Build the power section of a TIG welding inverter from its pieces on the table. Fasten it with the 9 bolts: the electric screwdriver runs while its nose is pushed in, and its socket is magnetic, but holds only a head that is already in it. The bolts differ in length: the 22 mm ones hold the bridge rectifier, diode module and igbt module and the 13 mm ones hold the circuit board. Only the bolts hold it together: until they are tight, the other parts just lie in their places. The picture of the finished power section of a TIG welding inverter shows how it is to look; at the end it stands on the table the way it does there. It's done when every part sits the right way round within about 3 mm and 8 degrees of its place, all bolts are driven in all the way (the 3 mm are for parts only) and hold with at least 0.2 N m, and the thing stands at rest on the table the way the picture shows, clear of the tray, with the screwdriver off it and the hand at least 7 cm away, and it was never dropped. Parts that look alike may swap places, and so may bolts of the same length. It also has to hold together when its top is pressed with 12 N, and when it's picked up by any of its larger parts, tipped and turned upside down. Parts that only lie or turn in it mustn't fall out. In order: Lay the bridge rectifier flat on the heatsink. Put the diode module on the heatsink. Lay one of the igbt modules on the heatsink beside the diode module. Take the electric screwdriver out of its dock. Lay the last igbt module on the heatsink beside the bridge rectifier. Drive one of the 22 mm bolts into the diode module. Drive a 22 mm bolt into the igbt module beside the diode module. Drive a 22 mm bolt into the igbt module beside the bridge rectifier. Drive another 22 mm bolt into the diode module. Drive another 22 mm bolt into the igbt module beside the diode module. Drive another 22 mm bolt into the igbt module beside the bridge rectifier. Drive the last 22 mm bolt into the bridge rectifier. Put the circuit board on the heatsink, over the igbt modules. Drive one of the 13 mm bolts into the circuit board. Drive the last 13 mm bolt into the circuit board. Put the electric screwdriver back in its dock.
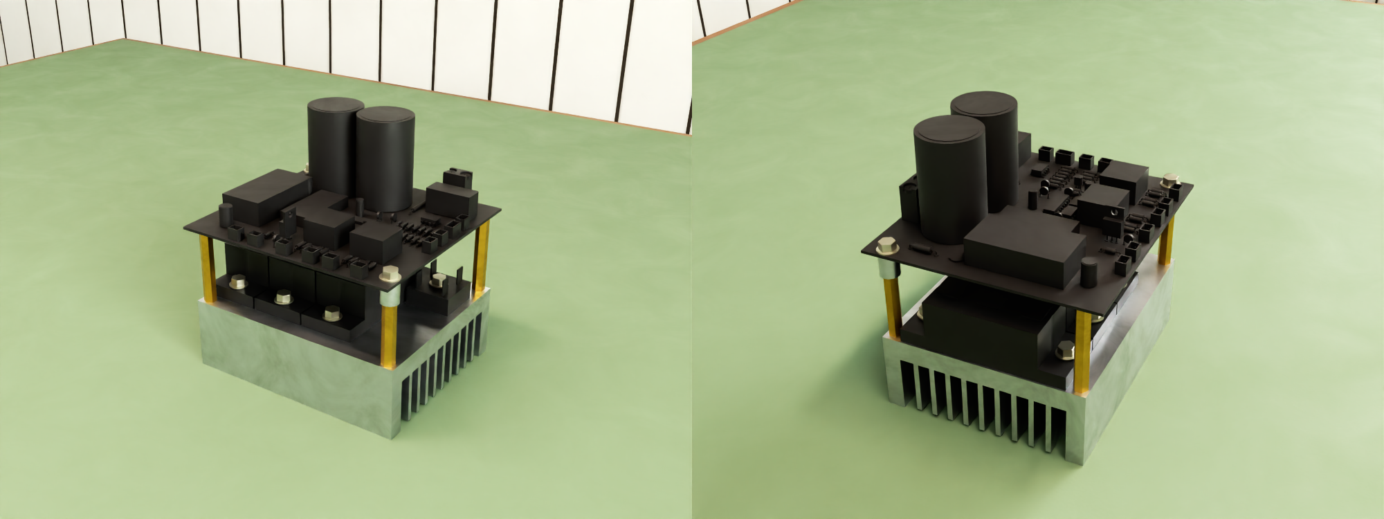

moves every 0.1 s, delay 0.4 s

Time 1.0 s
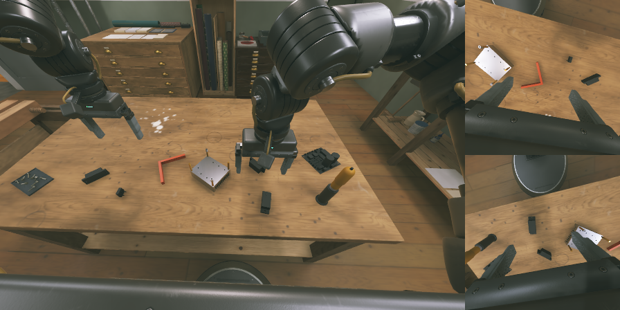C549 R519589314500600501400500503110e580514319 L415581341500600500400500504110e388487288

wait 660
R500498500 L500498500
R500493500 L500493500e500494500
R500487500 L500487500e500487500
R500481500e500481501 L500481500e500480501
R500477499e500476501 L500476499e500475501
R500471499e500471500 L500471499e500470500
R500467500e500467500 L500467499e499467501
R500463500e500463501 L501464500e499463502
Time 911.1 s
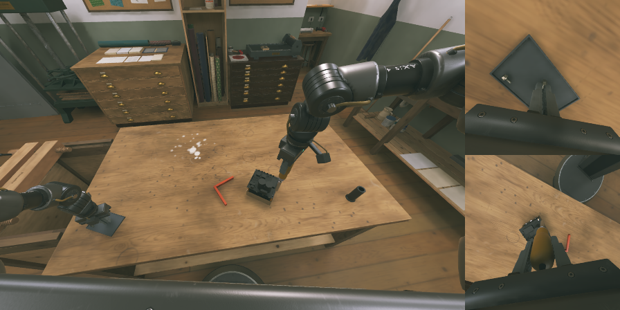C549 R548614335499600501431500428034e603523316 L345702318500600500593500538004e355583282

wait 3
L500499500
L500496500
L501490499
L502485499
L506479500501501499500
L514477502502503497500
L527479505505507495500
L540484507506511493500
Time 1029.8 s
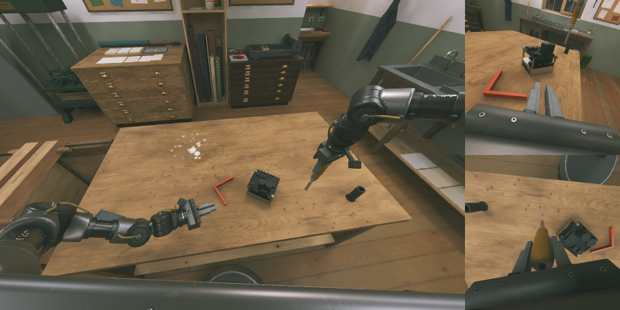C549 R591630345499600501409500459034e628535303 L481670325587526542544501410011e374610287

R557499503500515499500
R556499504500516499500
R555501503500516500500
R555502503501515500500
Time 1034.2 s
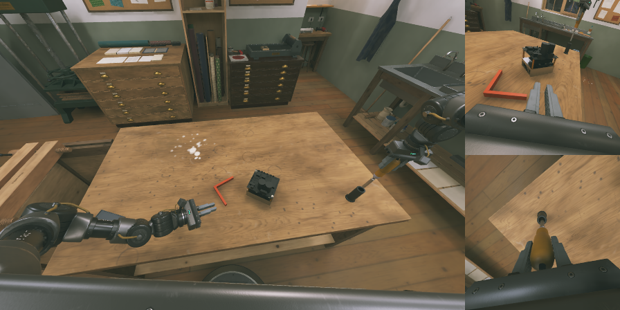C549 R664635350500600501403500524034e637547296 L481671325587526542544501410011e375610286

R501533499
R500536499e495531505
R499535500
R500532499
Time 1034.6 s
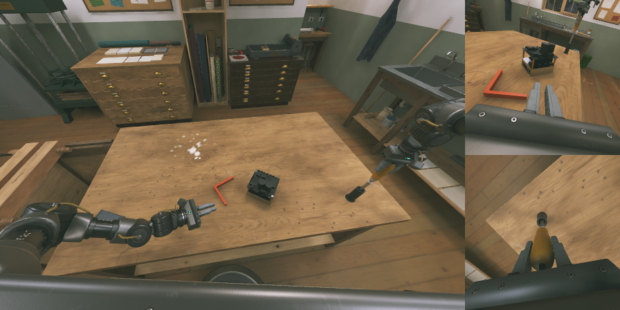C549 R664642350500600501403500524034e637550297 L481671325587526542544501410011e375610286

R500524500
R500517499
R500510499
R499505499
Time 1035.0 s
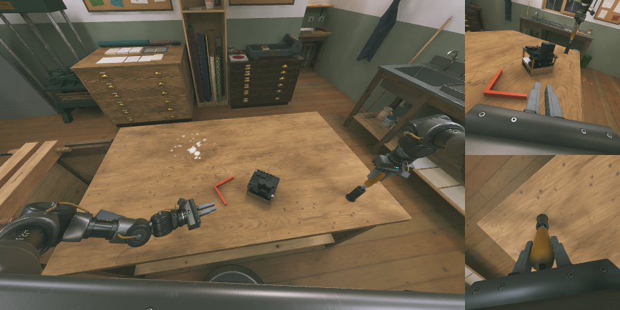C549 R664656350500600501403500524034e634561299 L481670325587526542544501410011e374610286

hold
R499500499
hold
hold
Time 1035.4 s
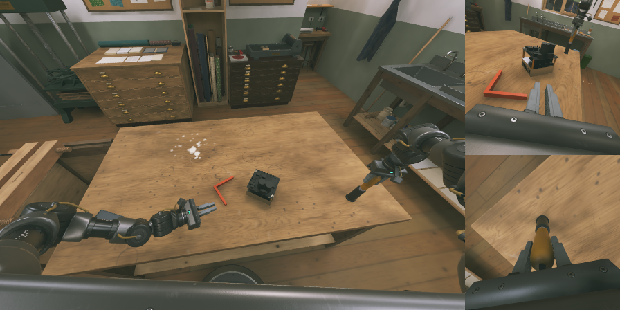C549 R664662350500600501403500524034e632567300 L481670325587526542544501410011e374610286

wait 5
R499500499500500501536
hold
hold
hold
hold
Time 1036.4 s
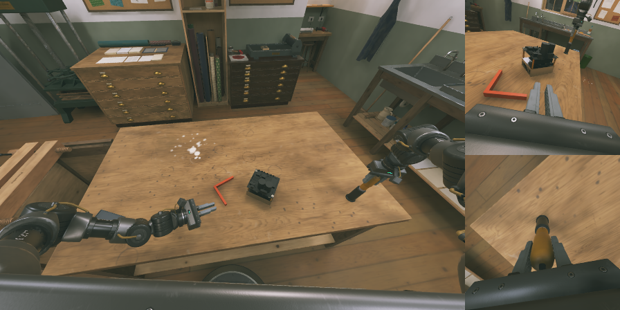C549 R664663350501600501403500524034e632568300 L481670325587526542544500410011e374610286

hold
hold
R500496500
R500490500
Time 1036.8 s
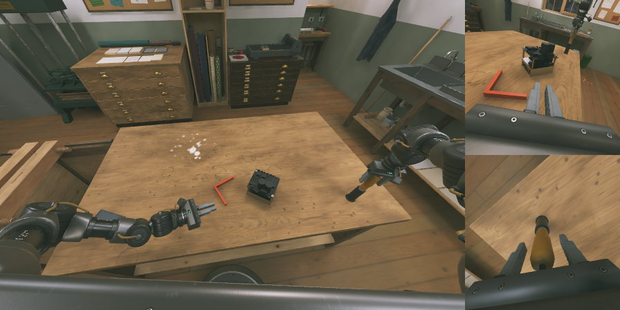C549 R664663350500600501403500524071e632568300 L481670325587526542544501410011e374610287

R500481500
R500474499
R500466499
R500463499
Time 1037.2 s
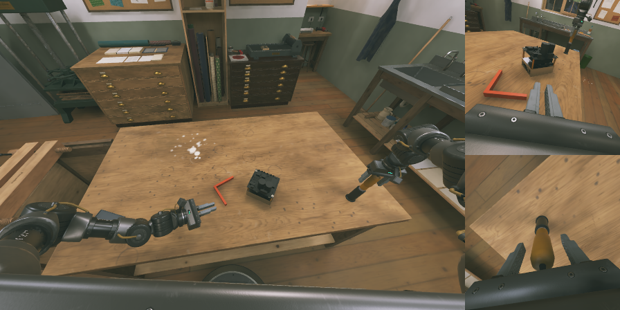C549 R664662350500600501403500524070e632568300 L481670325587526542544501410011e374610287

R500464500
R499469501
R499477501
R500485500
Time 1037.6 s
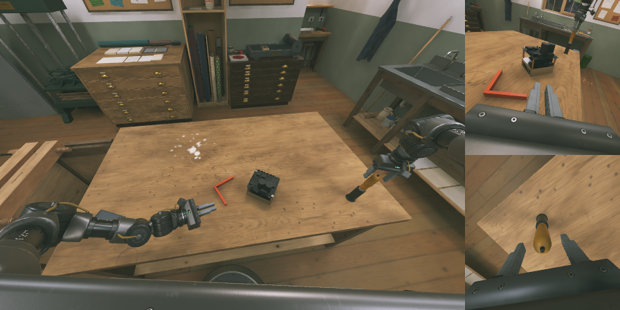C549 R664651350500600502403500524070e636561298 L481670325587526542544501410011e374610287

hold
hold
hold
hold
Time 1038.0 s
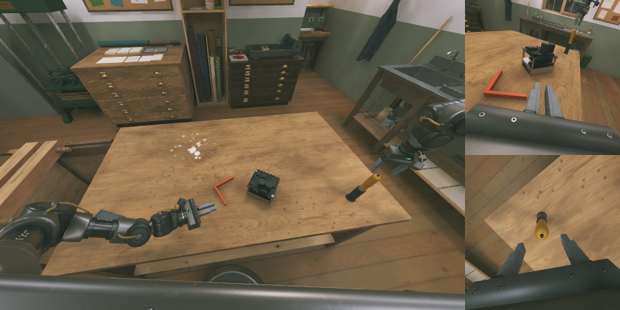C549 R664640350500600502403500524070e638553296 L481670325587526542544501410011e375610287

hold
hold
hold
hold
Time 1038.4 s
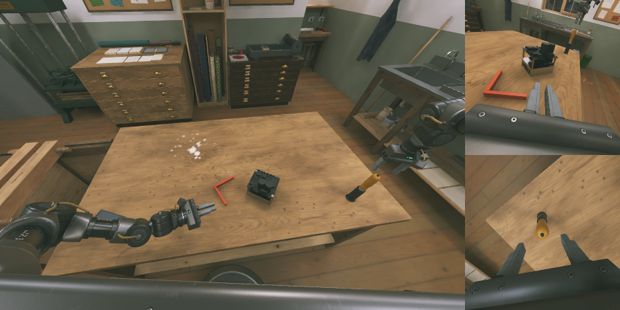C549 R664639350500600501403500524070e637552296 L481670325587526542544501410011e374610287

hold
hold
hold
hold
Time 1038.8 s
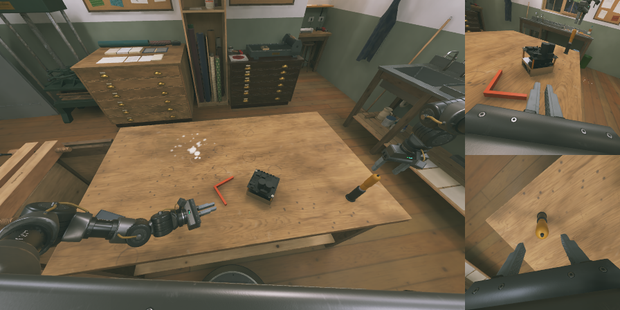C549 R664639350500600501403500524070e637552296 L481670325587526542544501410011e374610287

done
